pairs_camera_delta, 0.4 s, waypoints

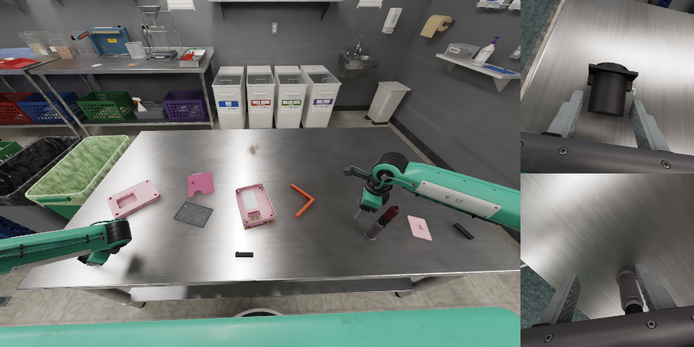R 356 131 638, 0 70 71, 47 -63 62, 66. L -609 299 660, -73 51 45, -7 -71 70, 55. Base. Camera 703, 0 -70 -71

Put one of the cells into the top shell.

R: position x=+0 y=+0 z=+0 | L: position x=-1 y=+1 z=+0 rotation rx=+0.0 ry=+0.4 rz=+0.4 grip=-30
